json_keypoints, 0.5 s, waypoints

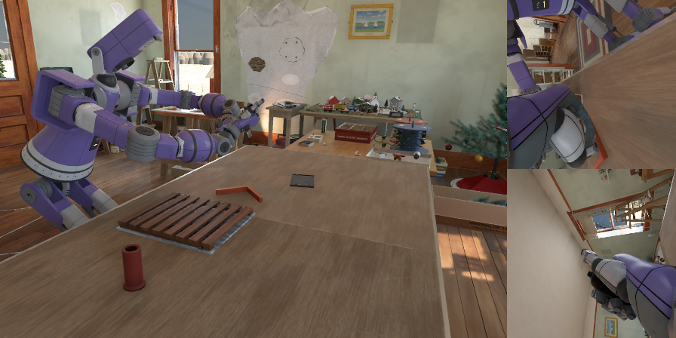R 642 109 1094, -10 67 74, 98 17 -3, 0, tips 67 95 79, 21 34 77, 6 29 63, -11 28 59. L 539 188 870, 56 -49 -67, 74 65 14, 0, tips 17 -41 106, 19 -52 108, 7 -45 63, -10 -43 56. Base. Camera 903 -1244 1237, -17 94 -29, 98 18 2
{"right": {"points": [653.8, 28.6, 1005.4, 632.5, 106.8, 1094.4, 652.2, 110.3, 1093.8], "thumb": [66.7, 94.8, 79.4], "index": [20.9, 34.4, 76.7], "middle": [5.5, 29.0, 63.2], "ring": [-10.9, 27.5, 58.8]}, "left": {"points": [471.9, 247.3, 950.2, 546.4, 194.9, 871.5, 531.5, 181.8, 868.7], "thumb": [17.3, -40.7, 106.4], "index": [19.1, -51.6, 107.7], "middle": [6.8, -44.6, 62.7], "ring": [-9.9, -42.8, 55.6]}, "base": [0.0, 0.0, 0.000]}

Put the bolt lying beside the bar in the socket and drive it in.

{"right": {"points": [645.1, 75.5, 976.3, 624.6, 148.9, 1069.5, 644.2, 152.7, 1068.6], "thumb": [63.7, 96.0, 79.3], "index": [21.1, 34.3, 73.2], "middle": [5.5, 31.0, 60.9], "ring": [-11.0, 28.6, 57.1]}, "left": {"points": [471.7, 247.2, 950.3, 546.4, 194.9, 871.7, 531.2, 181.5, 868.8], "thumb": [21.2, -56.7, 95.4], "index": [22.1, -38.5, 98.7], "middle": [6.8, -44.1, 63.4], "ring": [-9.9, -42.8, 55.5]}, "base": [0.1, 0.1, 0.000]}
